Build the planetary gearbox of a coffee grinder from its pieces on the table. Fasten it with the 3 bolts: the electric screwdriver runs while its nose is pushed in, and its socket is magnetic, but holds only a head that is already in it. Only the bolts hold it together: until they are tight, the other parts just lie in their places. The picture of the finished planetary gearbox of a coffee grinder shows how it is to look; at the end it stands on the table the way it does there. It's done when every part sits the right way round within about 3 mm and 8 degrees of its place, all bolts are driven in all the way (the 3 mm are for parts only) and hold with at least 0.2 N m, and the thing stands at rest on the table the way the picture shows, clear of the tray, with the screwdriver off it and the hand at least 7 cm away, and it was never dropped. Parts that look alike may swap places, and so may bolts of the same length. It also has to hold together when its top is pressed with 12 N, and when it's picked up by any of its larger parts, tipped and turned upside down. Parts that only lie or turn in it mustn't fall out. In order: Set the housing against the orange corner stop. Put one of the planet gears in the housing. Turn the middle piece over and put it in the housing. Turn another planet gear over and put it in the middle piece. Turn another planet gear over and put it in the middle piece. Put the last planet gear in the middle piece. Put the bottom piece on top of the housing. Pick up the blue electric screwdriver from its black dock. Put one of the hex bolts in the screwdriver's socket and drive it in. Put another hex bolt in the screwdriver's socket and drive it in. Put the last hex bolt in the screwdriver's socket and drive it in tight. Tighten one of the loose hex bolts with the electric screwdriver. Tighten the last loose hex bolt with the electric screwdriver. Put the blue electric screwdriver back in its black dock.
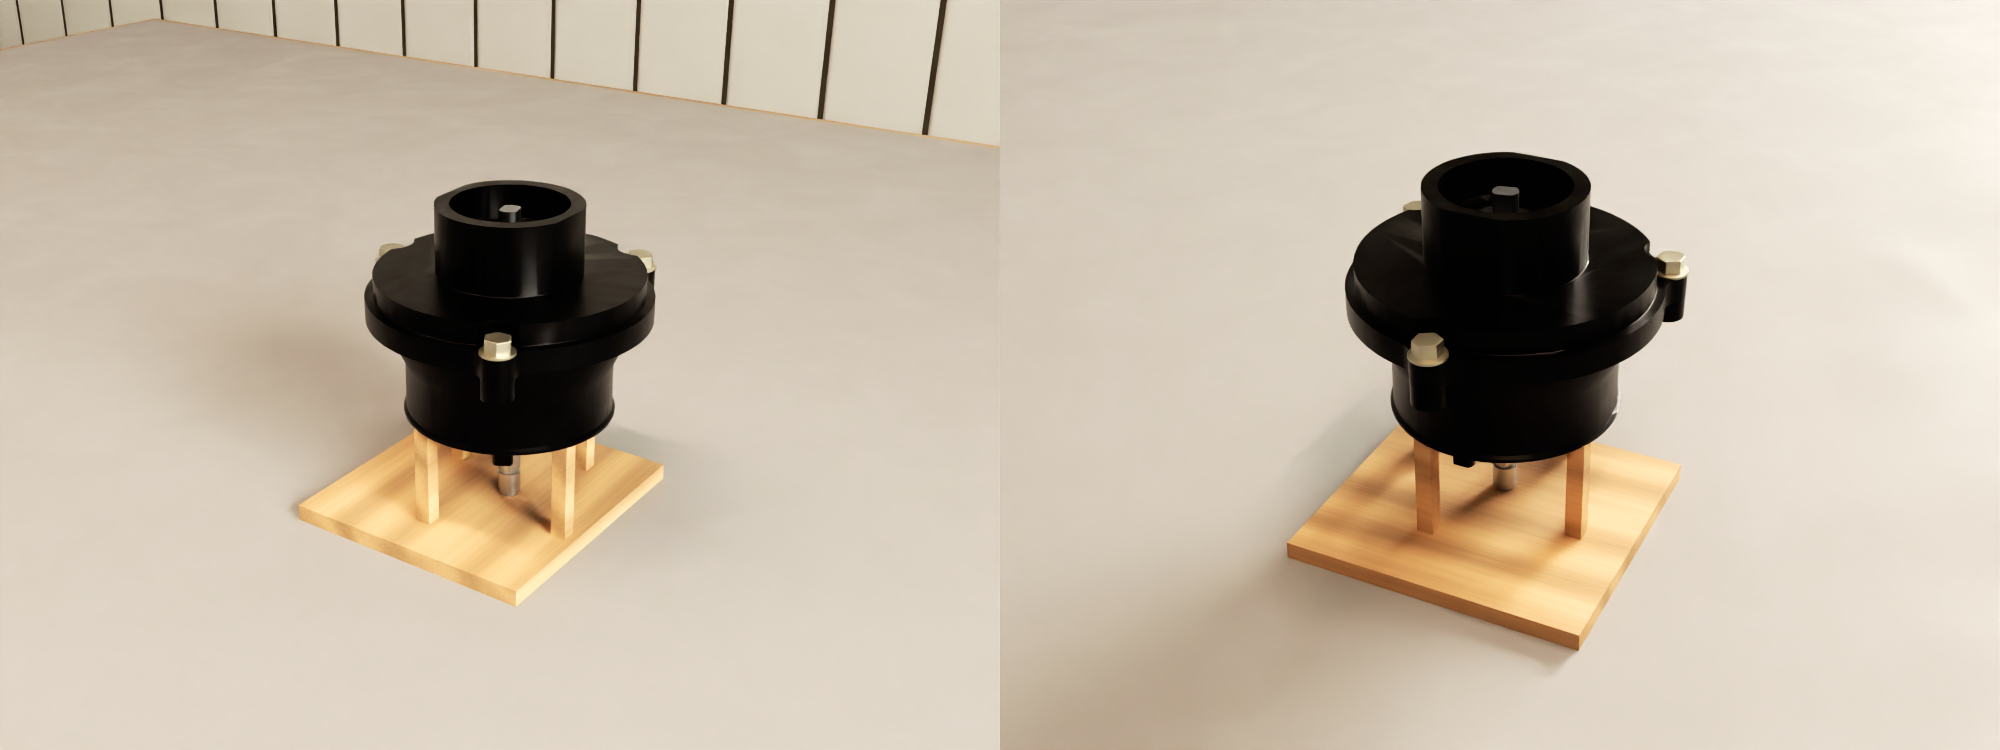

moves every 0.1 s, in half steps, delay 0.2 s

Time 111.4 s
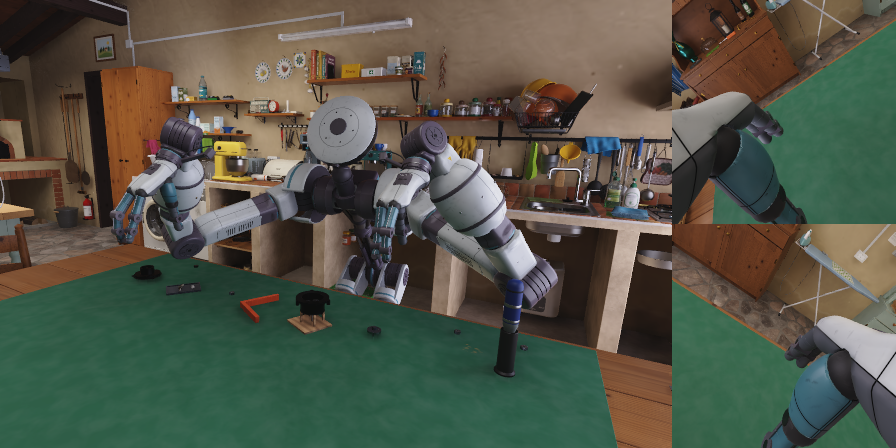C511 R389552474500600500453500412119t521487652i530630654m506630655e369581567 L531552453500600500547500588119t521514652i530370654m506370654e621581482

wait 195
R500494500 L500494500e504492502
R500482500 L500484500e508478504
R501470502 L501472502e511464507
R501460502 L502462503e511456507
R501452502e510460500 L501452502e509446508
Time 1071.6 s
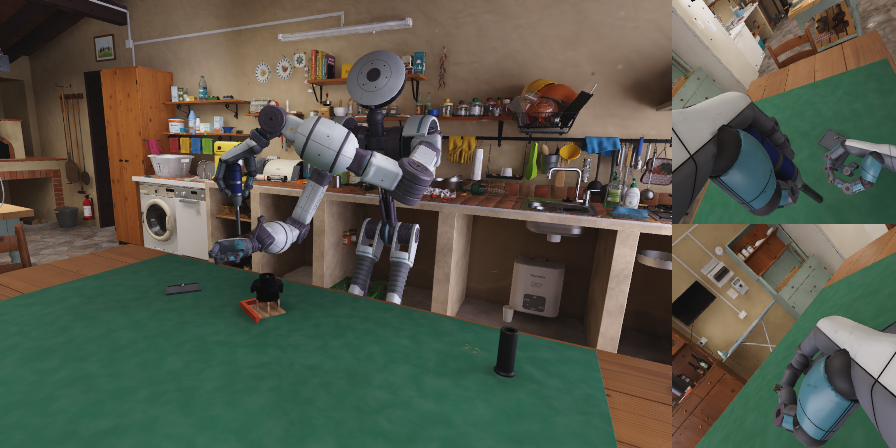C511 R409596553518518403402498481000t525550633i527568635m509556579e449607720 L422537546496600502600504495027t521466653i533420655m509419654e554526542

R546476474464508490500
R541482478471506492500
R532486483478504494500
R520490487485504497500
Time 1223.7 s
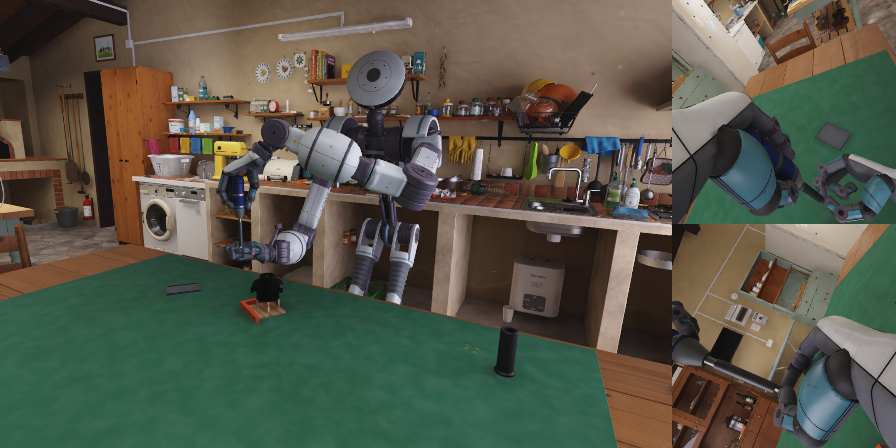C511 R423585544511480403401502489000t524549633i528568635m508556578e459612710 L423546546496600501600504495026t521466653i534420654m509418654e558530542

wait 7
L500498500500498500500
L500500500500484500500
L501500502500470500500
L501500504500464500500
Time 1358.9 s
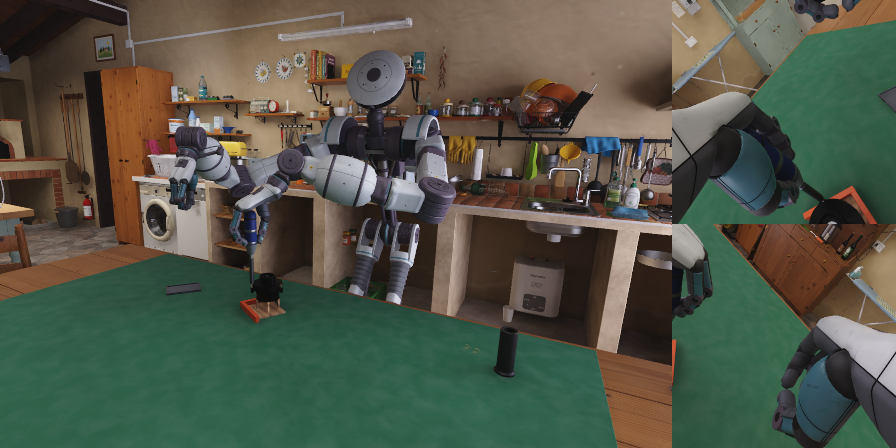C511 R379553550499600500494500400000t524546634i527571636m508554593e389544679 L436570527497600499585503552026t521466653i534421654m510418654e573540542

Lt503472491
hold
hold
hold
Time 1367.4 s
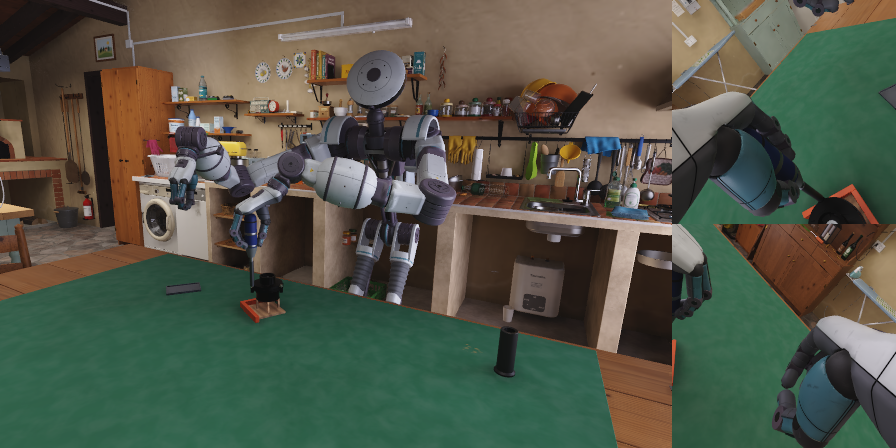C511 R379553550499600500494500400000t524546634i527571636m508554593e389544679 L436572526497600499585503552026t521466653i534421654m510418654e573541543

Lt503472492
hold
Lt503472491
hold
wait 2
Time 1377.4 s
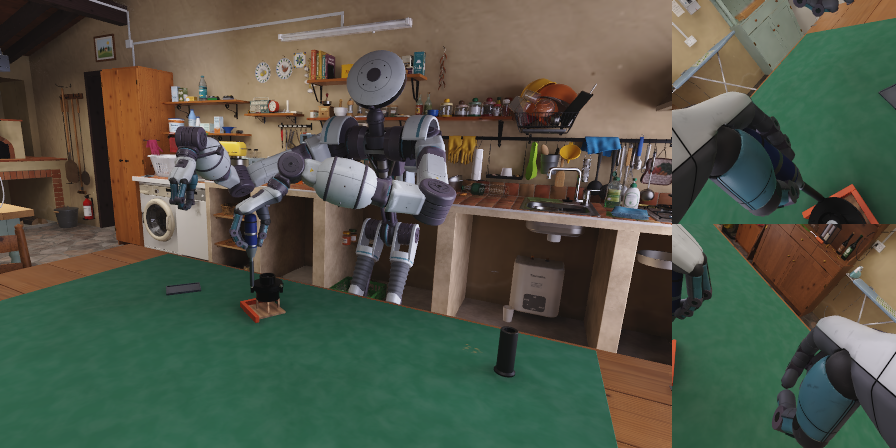C511 R379553550499600500494500400000t524546634i527571636m508554593e389544679 L436572526497600499585503552026t521466653i533420654m509418654e573541543

hold
hold
L500498500
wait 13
Lt501473491
hold
hold
hold
hold
hold
hold
hold
hold
hold
L500500500
L500502500
L500506500
L500508500
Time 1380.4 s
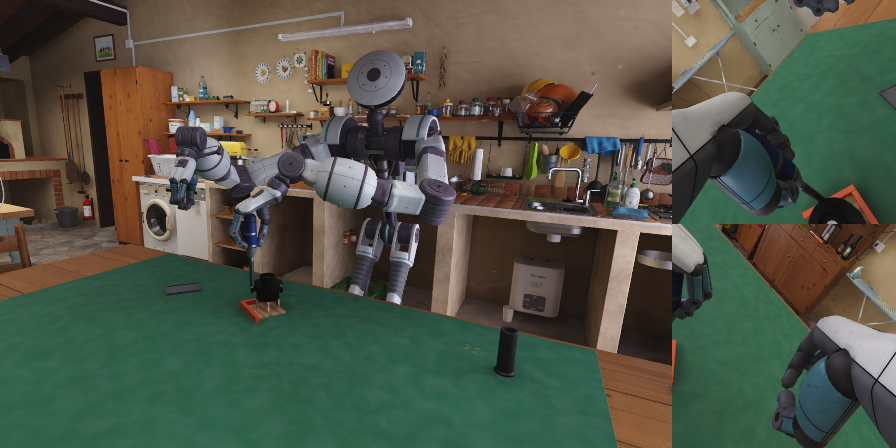C511 R379553550499600500494500400000t524546634i527571636m508554593e389544679 L436572526497600499585503552026t521466653i533420654m509418654e573541543

L500508500
L500508500
L500510500
hold
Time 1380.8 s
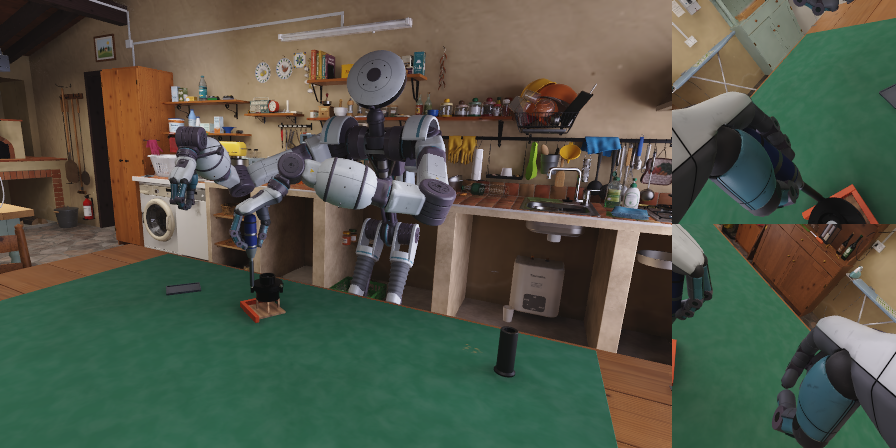C511 R379553550499600500494500400000t524546634i527571636m508554593e389544679 L436572526497600499585503552026t521466653i533420654m509418654e573541543

hold
hold
hold
hold
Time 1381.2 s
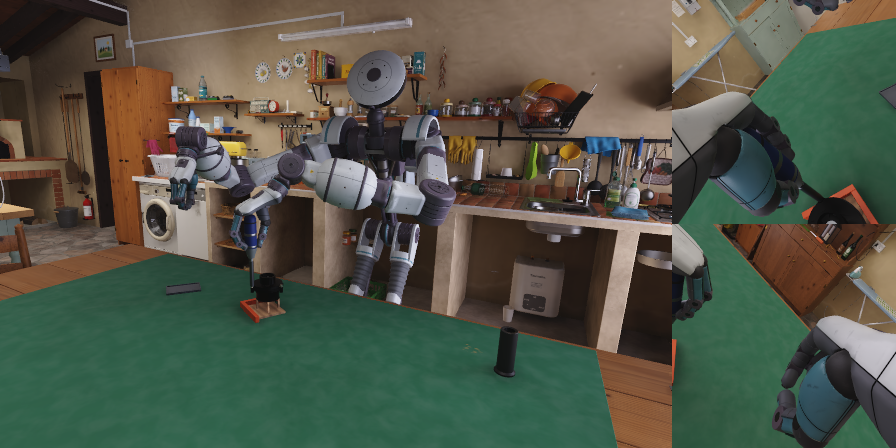C511 R379553550499600500494500400000t524546634i527571636m508554593e389544679 L436573526497600499585503552026t521466653i533420654m509418654e573542543

hold
hold
hold
hold
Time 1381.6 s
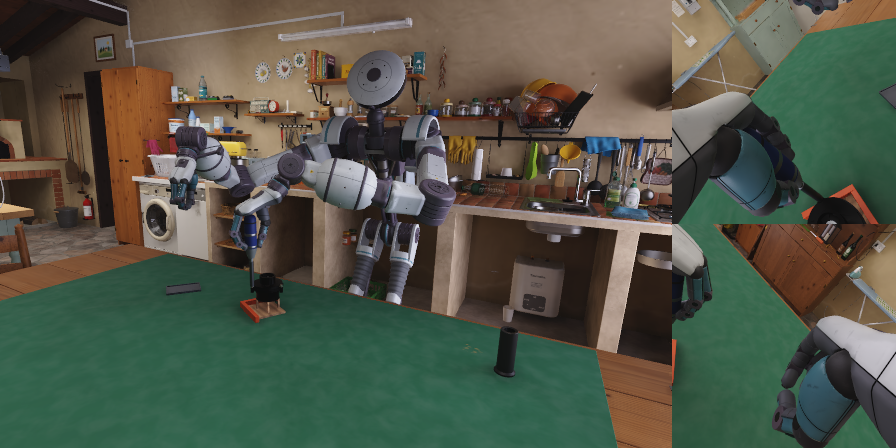C511 R379553550499600500494500400000t524546634i527571636m508554593e389544679 L436573526497600499585503552026t521466653i533420654m509418654e573542543

hold
hold
hold
hold
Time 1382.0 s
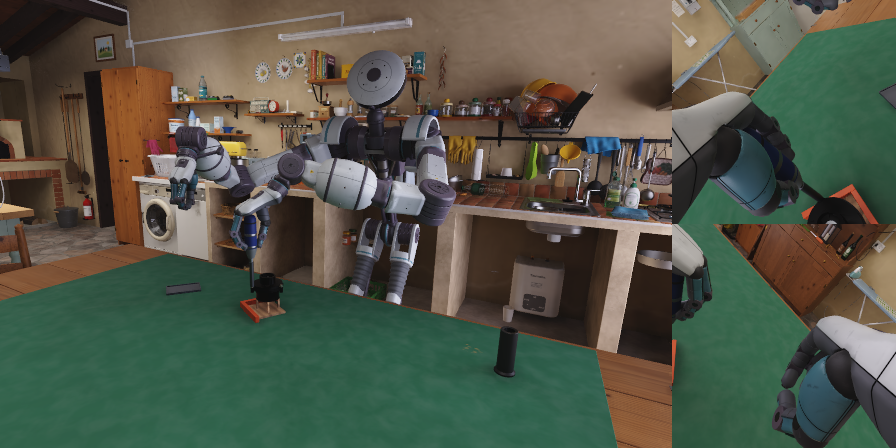C511 R379553550499600500494500400000t524546634i527571636m508554593e389544679 L436573526497600499585503552026t521466653i533420654m509418654e573542543

Lt502473492
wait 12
L500508500
L500510500
hold
L500510500
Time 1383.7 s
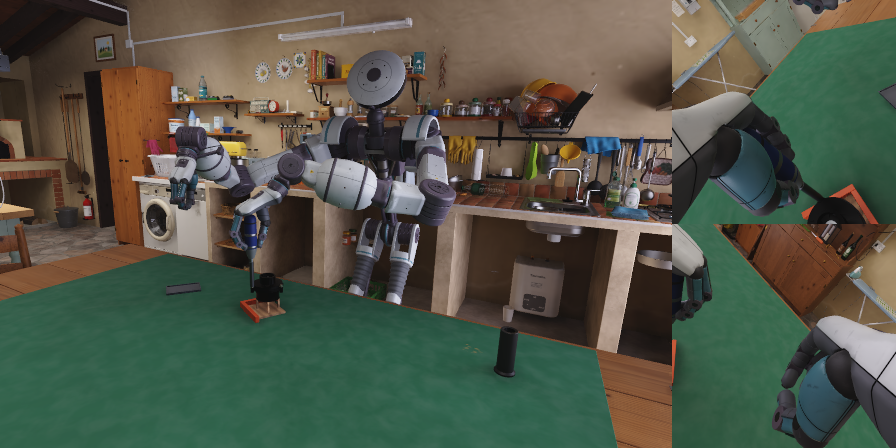C511 R379553550499600500494500400000t524546634i527571636m508554593e389544679 L436573526497600499585503552026t521466653i533420654m509418654e573542543

hold
hold
hold
L502510499
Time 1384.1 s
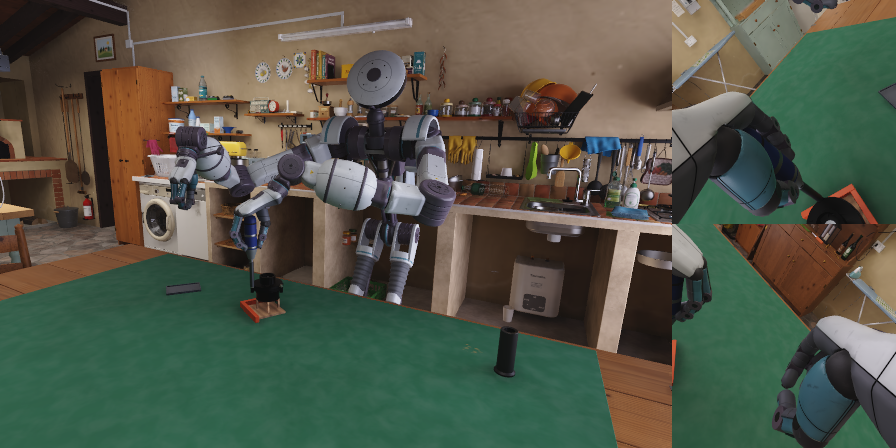C511 R379553550499600500494500400000t524546634i527571636m508554593e389544679 L436573527497600499585503552026t521466653i533420654m509418654e573542543

hold
hold
hold
hold
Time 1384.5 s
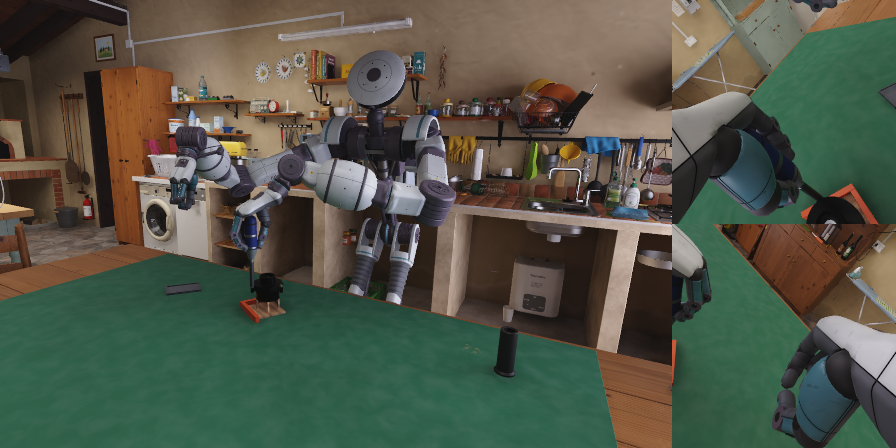C511 R379553550499600500494500400000t524546634i527571636m508554593e389544679 L436573526497600499585503552026t521466653i533420654m509418654e573542543

hold
L500510500
hold
hold
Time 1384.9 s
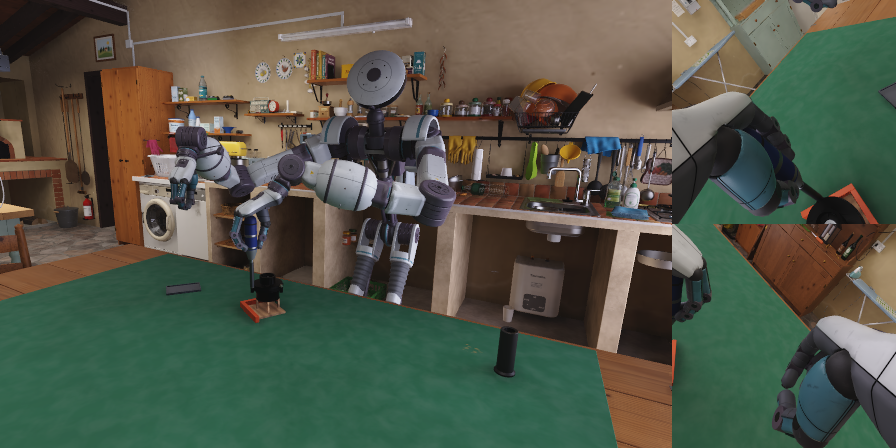C511 R379553550499600500494500400000t524546634i527571636m508554593e389544679 L436574526497600499585503552026t521466653i533420654m509418654e573542543

L500508497
hold
hold
L500510500
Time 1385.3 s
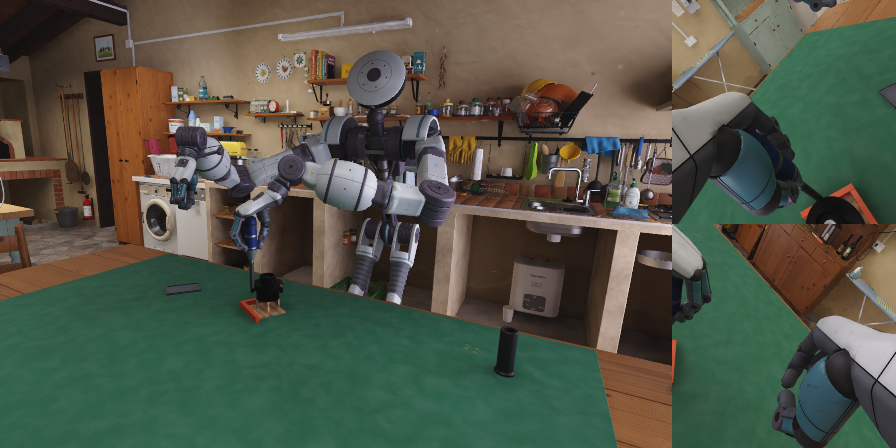C511 R379553550499600500494500400000t524546634i527571636m508554593e389544679 L436574527497600499585503552026t521466653i533420654m509418654e573542543

Lt496472491i499513496
Lt491473491m500511495
Lm500513495
Li498512496
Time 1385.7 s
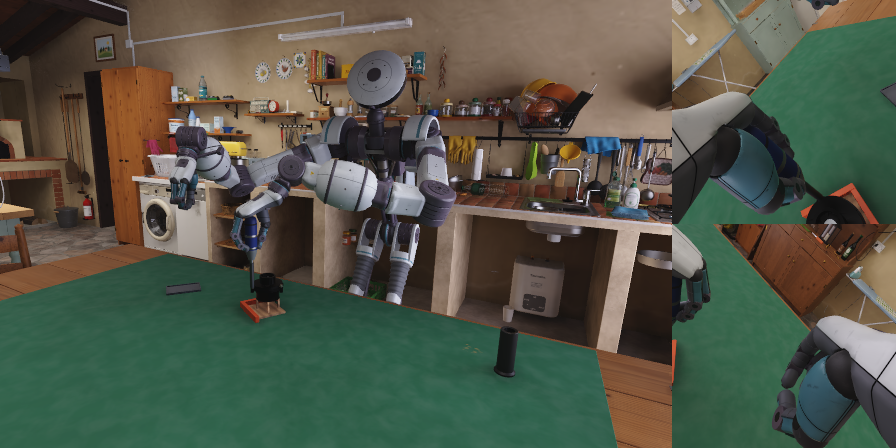C511 R379553550499600500494500400000t524546634i527571636m508554593e389544679 L436574526497600499585503553026t527466653i533419655m509420654e573543543

Lt501473492m499516494
hold
Li498510497
hold
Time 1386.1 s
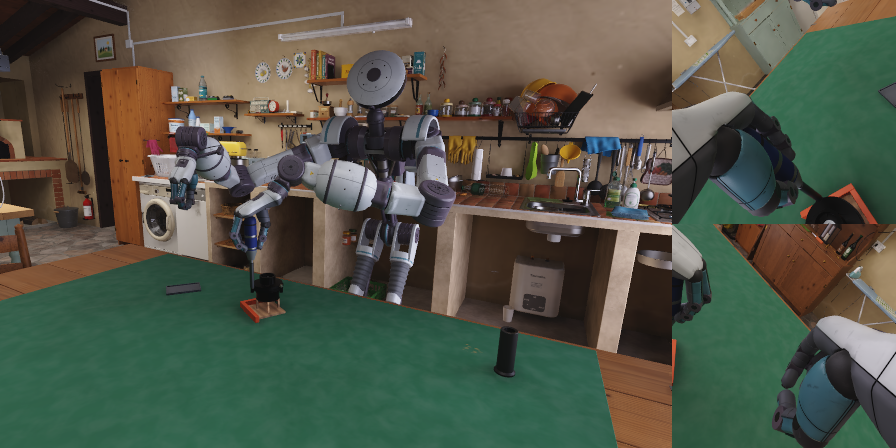C511 R379553550499600500494500400000t524546634i527571636m508554593e389544679 L436574527497600499585503552026t520466653i534421654m509418654e573543543

hold
Lt503473491
hold
hold
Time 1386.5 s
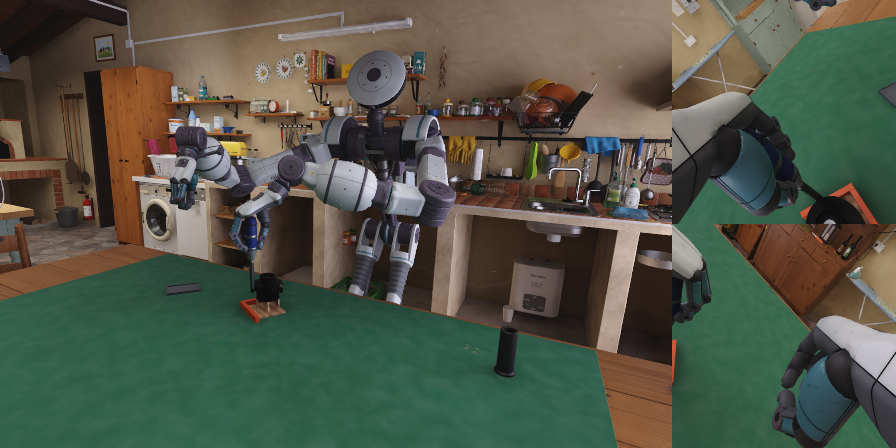C511 R379553550499600500494500400000t524546634i527571636m508554593e389544679 L436574527497600499585503552026t520466653i534421654m509418654e573543543

hold
Lt503473492
hold
hold
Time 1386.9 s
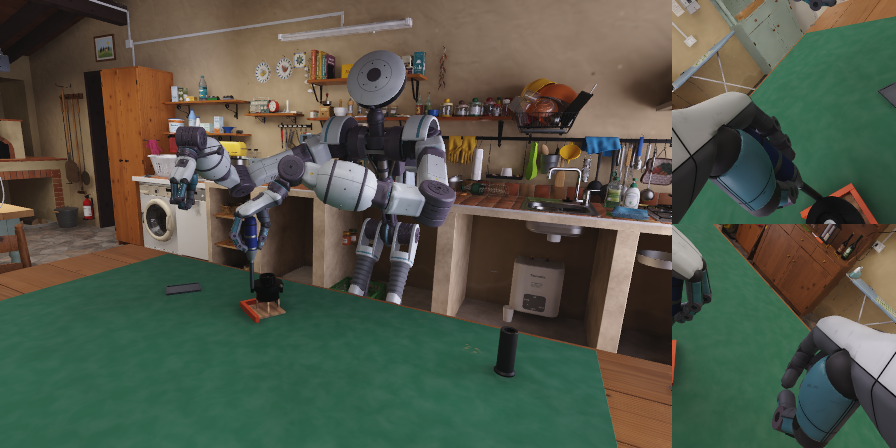C511 R379553550499600500494500400000t524546634i527571636m508554593e389544679 L436574526497600499585503552026t520466653i534421654m509418654e573543543

Li498511497
hold
L502506499500496500500
L502502499500492500500
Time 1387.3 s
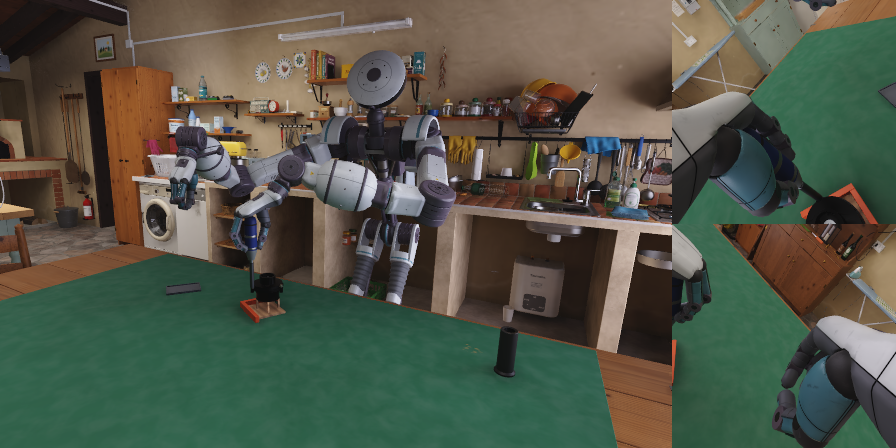C511 R379553550499600500494500400000t524546634i527571636m508554593e389544679 L436574527497600499585503552026t520466653i534421654m509418654e573543543

L502500499500492500500
L500498500500492500500
L500498500500500500500
L500496500500510500500
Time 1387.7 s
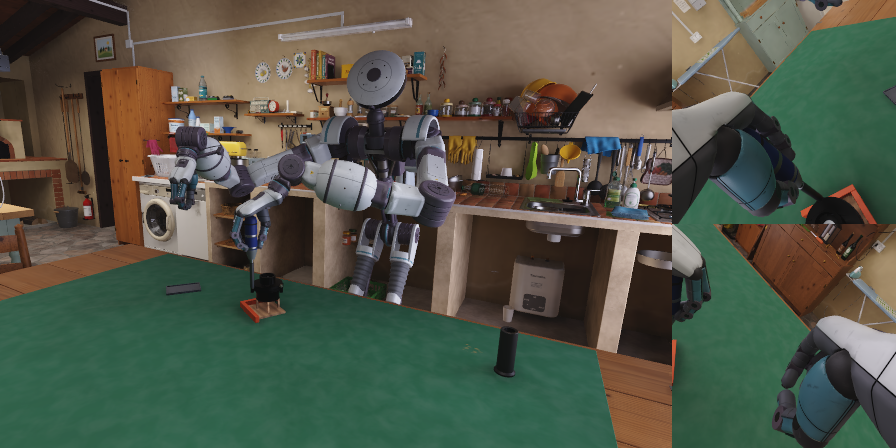C511 R379553550499600500494500400000t524546634i527571636m508554593e389544679 L436574526497600499583504555026t520466653i534421654m509418654e573543543

L500496497500504500500
L500494500500492500500
L500492500500496500500
L498492501500508500500
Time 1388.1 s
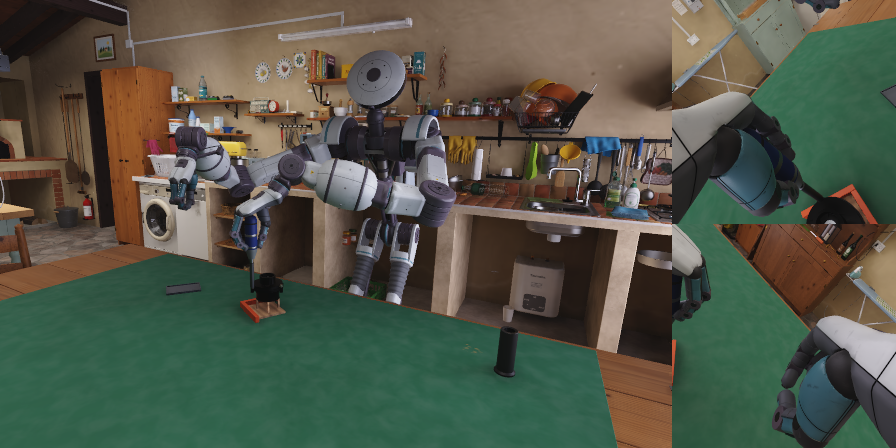C511 R379553550499600500494500400000t524546634i527571636m508554593e389544679 L436573526497600499584504554026t521466653i534421654m509418654e573543543

L500488500500504500500t503473491
L501488502500492500500e496490498
L500490500
L500490500500502500500
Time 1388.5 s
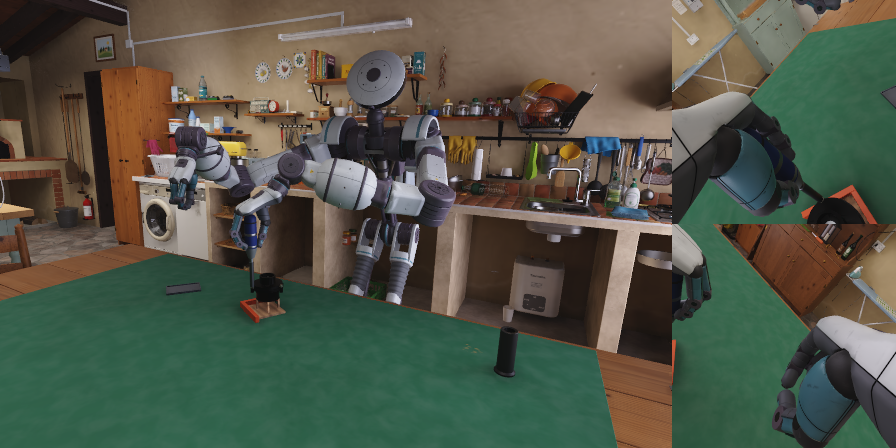C511 R379553550499600500494500400000t524546634i527571636m508554593e389544679 L436572526497600499584503554026t521466653i534421654m509418654e573542543

hold
Lt502473492
hold
hold
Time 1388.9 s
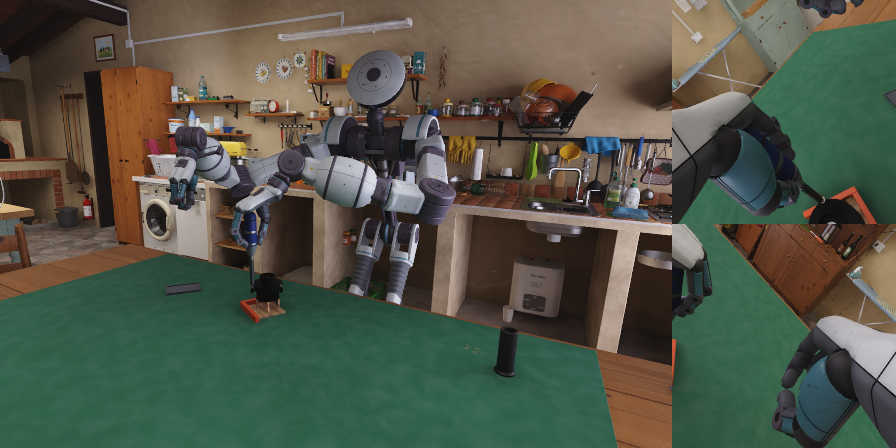C511 R379553550499600500494500400000t524546634i527571636m508554593e389543679 L436570526497600499583503555026t521466653i534421654m509418654e573541543

hold
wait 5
Lm500515494
hold
hold
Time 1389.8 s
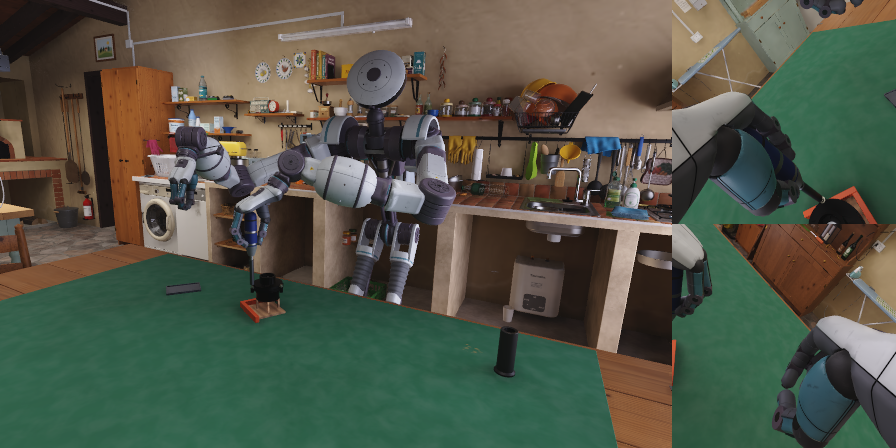C511 R379553550499600500494500400000t524546634i527571636m508554593e389543679 L436571526497600499583503555026t521466653i534421654m509418654e573541543

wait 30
Li497512496
hold
hold
hold
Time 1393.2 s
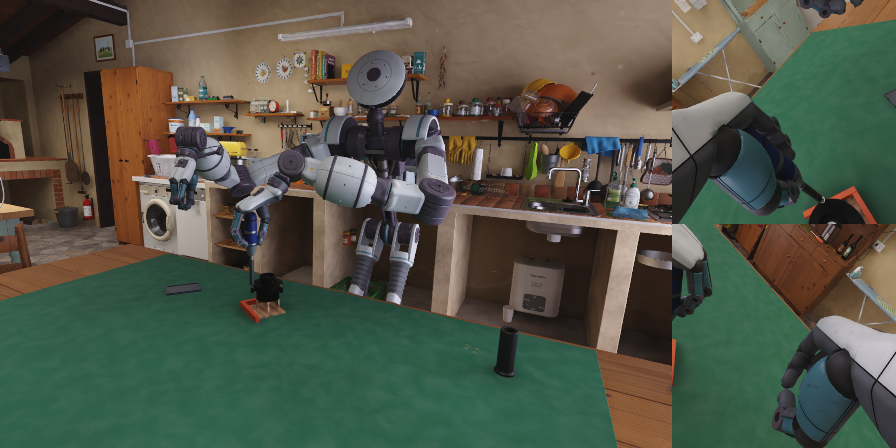C511 R379553550499600500494500400000t524546634i527571636m508554593e389543679 L436571526497600499583503555026t521466653i534421654m509418654e573541543

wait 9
L501488502
L501476502
L498460504499502498500
L499450506499506498500
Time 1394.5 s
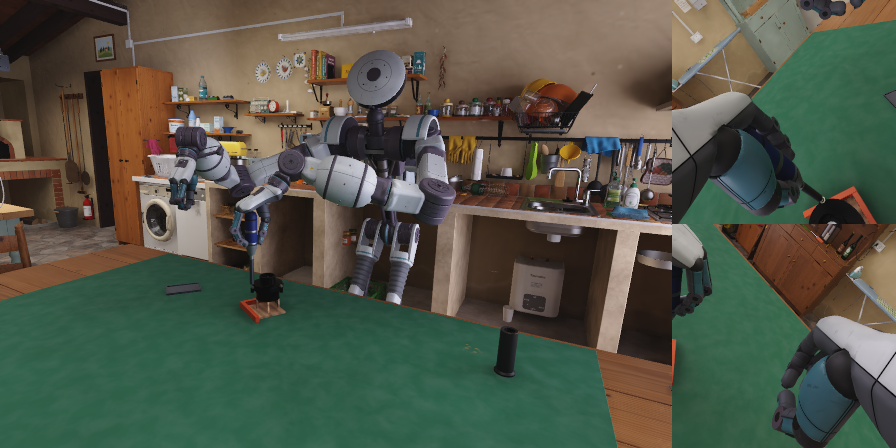C511 R379554550499600500494500400000t524546634i527571636m508554593e389544679 L436570526497600499583503555026t521466653i533421654m509418654e573541543

L502450509500514500500
L507462512500522500500
L509478518500530500500
L509488521500536500500e518490494
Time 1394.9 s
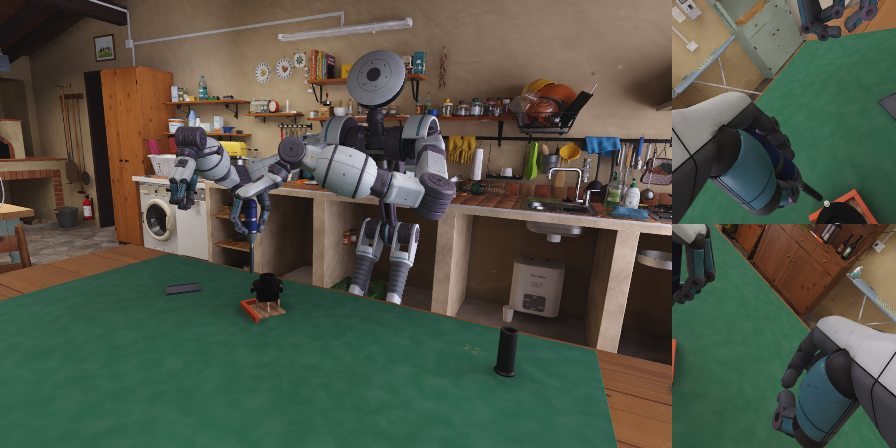C511 R379553550499600500494500400000t524546634i527571636m508554593e389543679 L436561528497600499587503549026t521466653i533421654m509418654e572537541

L512496521500536500500
L512496521500536500500
L510498523502536499500
L509498521502538499500
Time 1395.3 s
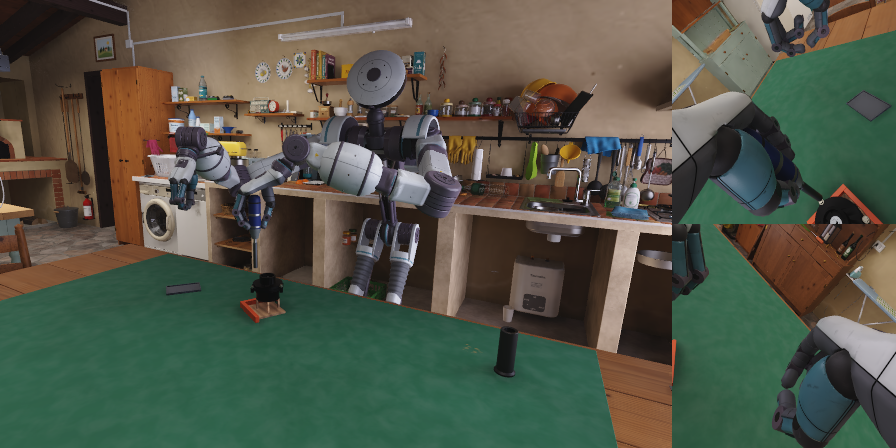C511 R379554550499600500494500400000t524546634i527571636m508554593e389544679 L438559531497600498596503529026t521466653i533421654m509418654e576535540

L510498523502538499500
L510498523502538499500
L510498523502540499500
L510500523502540499500
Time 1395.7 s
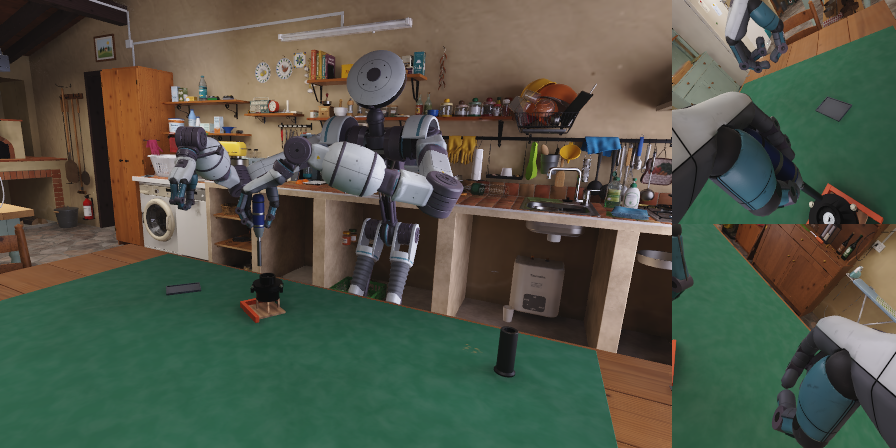C511 R379553550499600500494500400000t524546634i527571636m508554593e389544679 L441559537497600499600503498026t521466653i533421654m509418654e577535540

L511498524500538500500e494498499
L510498525500536500500
L509498521502536499500
L509498521502536499500i498511496
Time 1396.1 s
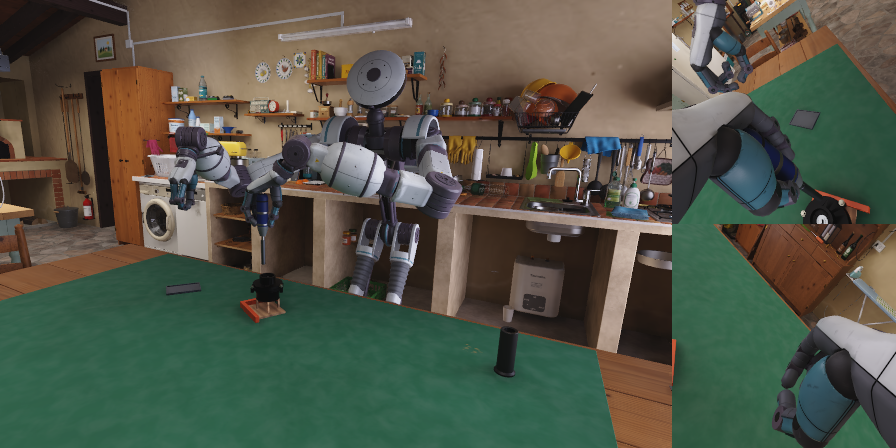C511 R379554550499600500494500400000t524546634i527571636m508554593e389544679 L443559542497600500595503469026t521466653i533421654m509418654e576535540

L509502521502536499500
L508508519502532499500t502472491
L504514515500524497500
L504518512499516498500
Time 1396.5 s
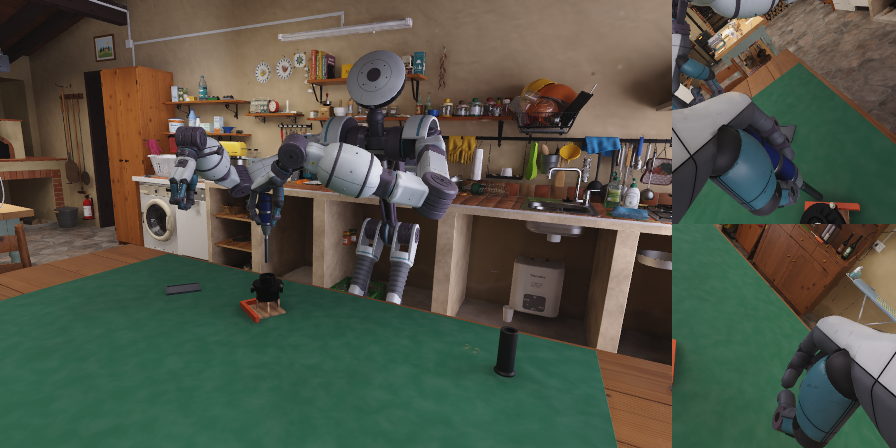C511 R379553550499600500494500400000t524546634i527571636m508554593e389544679 L445559547497600501584503445026t521466653i533421654m509418654e573536541

L503520508
L504516502e506504501
L502508499
hold
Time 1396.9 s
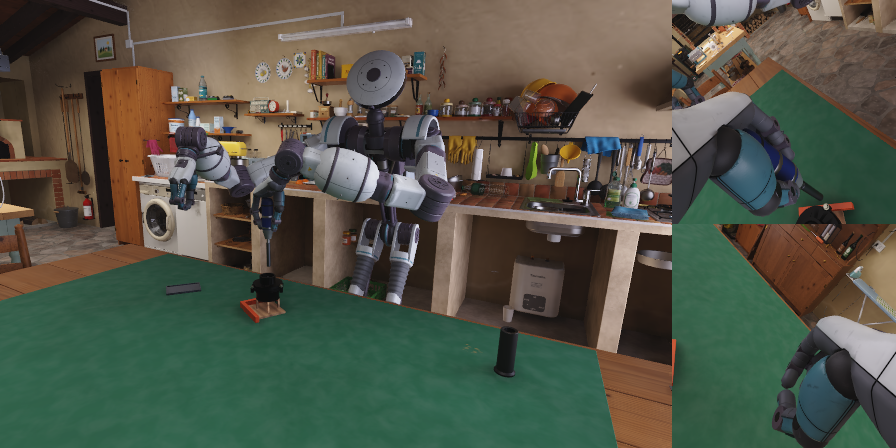C511 R379554550499600500494500400000t524546634i527571636m508554593e389544679 L445563549498600501578502437026t521466653i533421654m509418654e572538542

hold
hold
hold
hold
hold
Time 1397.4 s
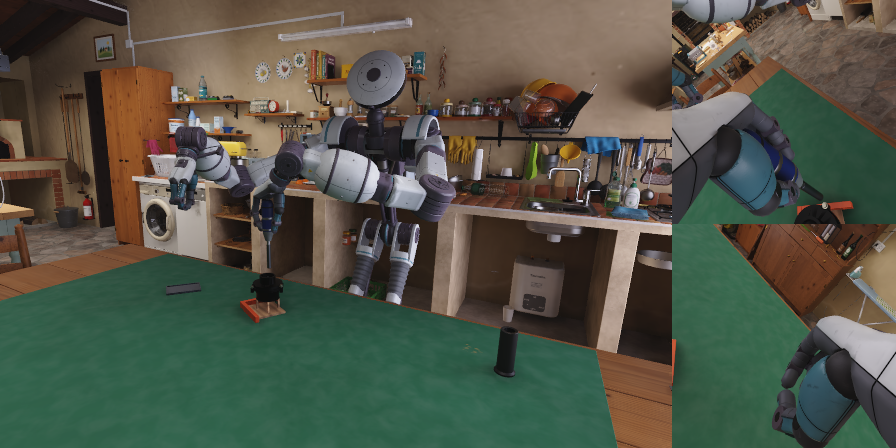C511 R379553550499600500494500400000t524546634i527571636m508554593e389544679 L446565548498600501578502438026t521466653i533421654m509418654e572538542

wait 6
Li499511497
hold
hold
hold
hold
hold
